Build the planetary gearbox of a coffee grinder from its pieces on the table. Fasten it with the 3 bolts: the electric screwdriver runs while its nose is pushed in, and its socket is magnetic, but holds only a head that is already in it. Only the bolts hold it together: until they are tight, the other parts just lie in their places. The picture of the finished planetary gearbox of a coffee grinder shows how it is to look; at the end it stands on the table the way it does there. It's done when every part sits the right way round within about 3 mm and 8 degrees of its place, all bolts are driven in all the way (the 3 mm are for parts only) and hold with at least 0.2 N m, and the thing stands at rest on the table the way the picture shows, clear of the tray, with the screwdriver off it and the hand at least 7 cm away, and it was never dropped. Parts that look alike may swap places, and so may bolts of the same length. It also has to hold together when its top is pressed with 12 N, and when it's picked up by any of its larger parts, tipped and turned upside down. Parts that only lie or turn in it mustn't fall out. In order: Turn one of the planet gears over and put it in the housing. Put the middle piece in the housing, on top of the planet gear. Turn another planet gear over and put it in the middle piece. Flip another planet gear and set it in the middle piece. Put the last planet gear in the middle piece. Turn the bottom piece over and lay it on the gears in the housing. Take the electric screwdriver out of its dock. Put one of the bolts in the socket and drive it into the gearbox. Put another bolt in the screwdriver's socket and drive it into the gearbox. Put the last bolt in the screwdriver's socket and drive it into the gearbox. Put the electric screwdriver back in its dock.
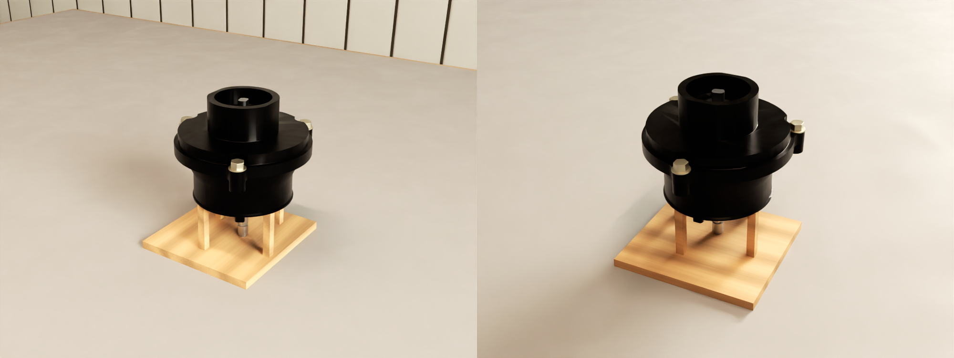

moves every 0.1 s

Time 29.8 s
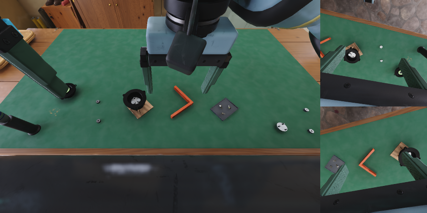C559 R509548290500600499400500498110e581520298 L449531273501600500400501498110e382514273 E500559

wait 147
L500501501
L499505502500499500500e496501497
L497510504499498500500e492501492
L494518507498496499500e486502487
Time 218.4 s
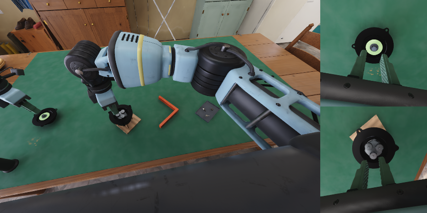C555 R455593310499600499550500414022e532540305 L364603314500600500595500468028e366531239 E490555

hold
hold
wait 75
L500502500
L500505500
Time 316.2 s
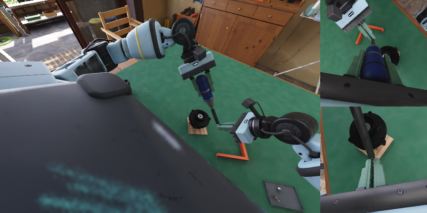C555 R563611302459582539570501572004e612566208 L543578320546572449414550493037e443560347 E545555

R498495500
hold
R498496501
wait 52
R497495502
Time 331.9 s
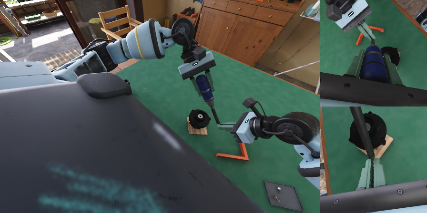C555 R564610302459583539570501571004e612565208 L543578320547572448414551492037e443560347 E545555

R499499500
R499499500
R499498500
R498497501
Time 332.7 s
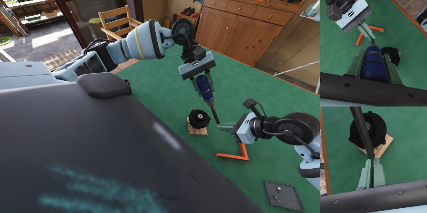C555 R564610302459582539570501571004e612566208 L543578320547572448414551492037e443560347 E545555

R496495502
R496494502
R497494502
R497494503
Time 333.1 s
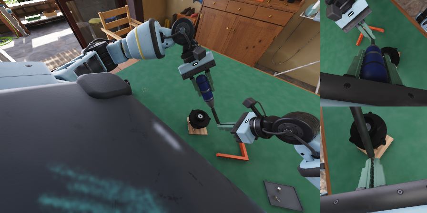C555 R563610302459583539570501571004e612565208 L543578320547571448414551492037e443560347 E545555

R497495503
R496496502
hold
hold
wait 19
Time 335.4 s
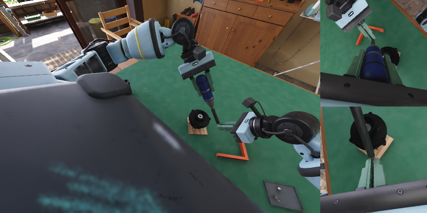C555 R563610302459583539570501571004e612565208 L543578320547572448414551493037e443560347 E545555

hold
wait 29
R497495502502499501508
hold
R498498501
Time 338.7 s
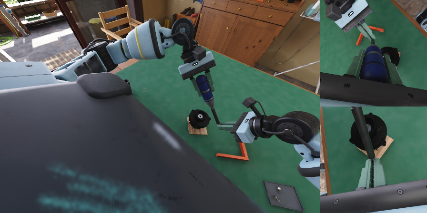C555 R563609302459582539570501572004e612565208 L543578320547572448414551492037e443560347 E545555

R498497501
hold
hold
hold
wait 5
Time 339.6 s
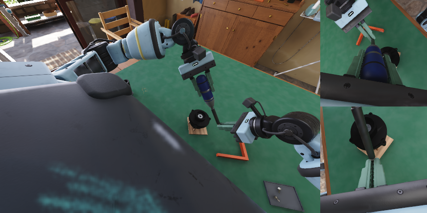C555 R563609302459582539570501572004e612565208 L543578320547572448414551492037e443560347 E545555

hold
hold
hold
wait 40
R497496501501500501490
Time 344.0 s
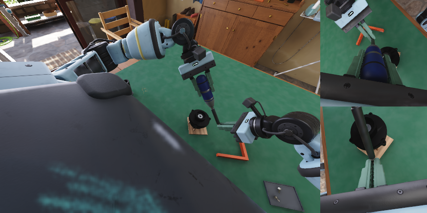C555 R563609302459582539570501572004e612565208 L543578320547572448414551492037e443560347 E545555

hold
hold
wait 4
R497496502
R497495502
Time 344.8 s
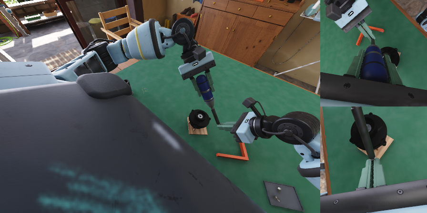C555 R563609302459582539570501572003e612565208 L543578320547572448414551493037e443560347 E545555

R497495503
R496494503
R496494503
R496494503
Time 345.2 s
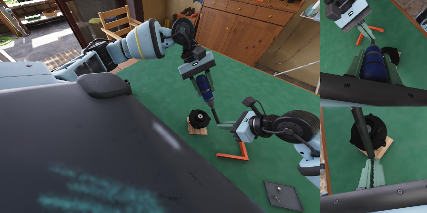C555 R563609303459583539570501572003e612565209 L543578320547572448414551492037e443560347 E545555

R496494503
R495494503
hold
R496494503
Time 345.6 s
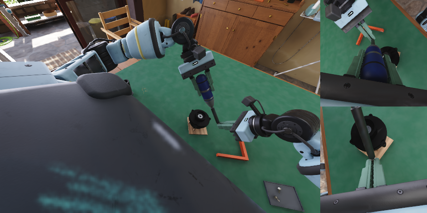C555 R563609303460583539570501572003e612565209 L543578321547572448414551492037e443560347 E545555

R496494503
hold
hold
hold
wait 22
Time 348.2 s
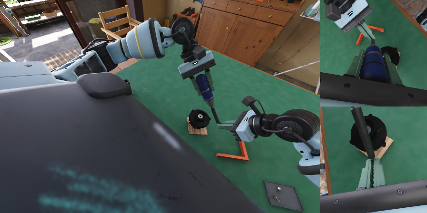C555 R563609303460583539570501572003e612565209 L543578321547572448414551492037e443560347 E545555

hold
hold
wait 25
R496495502
hold
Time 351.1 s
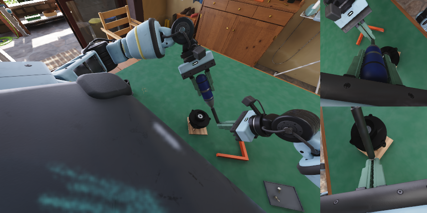C555 R563609303460583539570501572003e612565209 L543578321547572448414551492037e443560347 E545555

R497497501
R498498500
R498498500
R499498500
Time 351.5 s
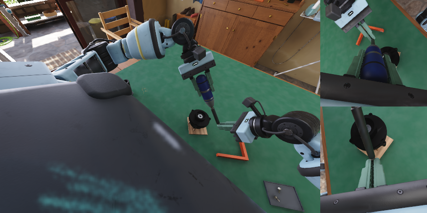C555 R563609302459582539570501572004e612565208 L543578320547572448414551492037e443560347 E545555

hold
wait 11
R498498501
hold
hold
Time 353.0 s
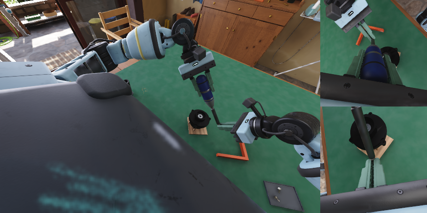C555 R563610302459582539570501572004e612566208 L543578320547572448414551492037e443560347 E545555

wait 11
R498498500
hold
hold
R499498501
hold
R498498501
R498498501
hold
hold
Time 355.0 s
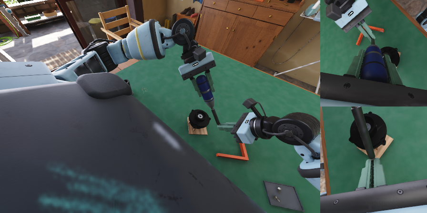C555 R564610302459582539570501572004e612566208 L543578320547572448414551492037e443560347 E545555

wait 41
R498499500
R499499500
R499500500
hold
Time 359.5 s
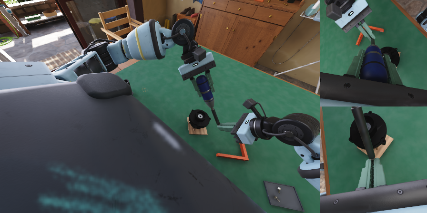C555 R564610302459582540570501572004e612566207 L543578320547572448414551493037e443560347 E545555

R499499500
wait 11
R499500500
R499500499
hold
R499500499
hold
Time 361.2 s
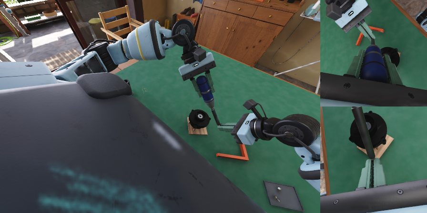C555 R564610302458582540570501572004e612566207 L543579320547572448414551493037e444560347 E545555

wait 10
R500501500
hold
R500501500
R500501500
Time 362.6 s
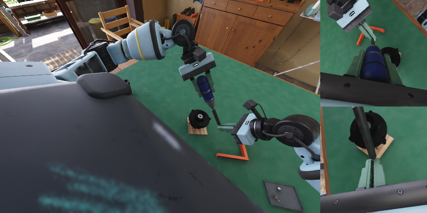C555 R564611302458582540570501572004e612566207 L544578320548571448415551492037e443560347 E545555

R501501499
R501501499
hold
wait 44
R501500500
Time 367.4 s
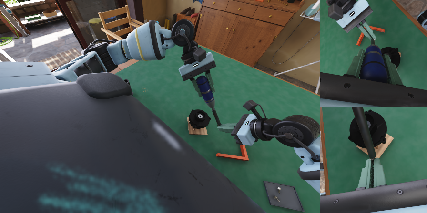C555 R564611301458582540570501572004e612567206 L544579320548571448415551492037e443560347 E545555

hold
R502499500
R502499500
R501498500
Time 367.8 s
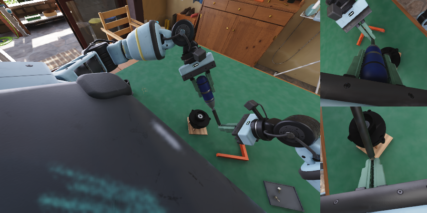C555 R565611301458582540570501572004e612567206 L544579320548571448415551492037e443560347 E545555

R500498500
R500498501
R499498501
R499498501
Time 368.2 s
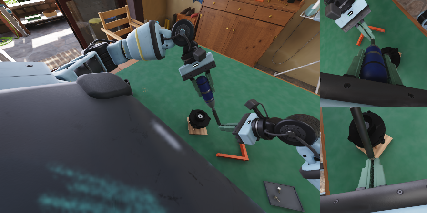C555 R565610302458582540570501572004e612566207 L544578320548571448415551492037e443560347 E545555

R498498501
R498497502
R500499500500500500500 L500499500
R500500499
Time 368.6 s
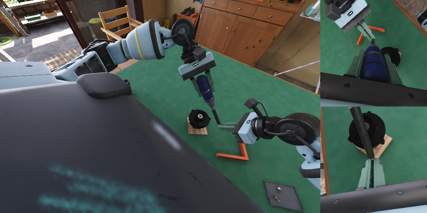C555 R565610302459582539570501572004e612566207 L543578320548571448415551492037e443560347 E545555

hold
hold
hold
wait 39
R499499500
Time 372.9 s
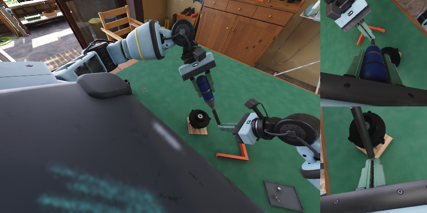C555 R565610302458582540570501572004e612566207 L543578320548571448415551492037e443560347 E545555

R498498501
R498497502
R498497502
R498496502
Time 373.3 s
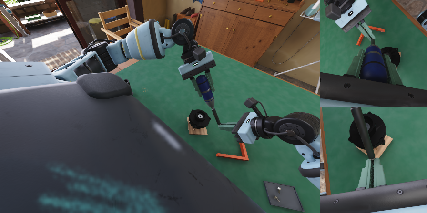C555 R564609302459582539570501572004e612566208 L543578320548571448415551492037e443560347 E545555

R497495502
R497495502
R497496503
hold
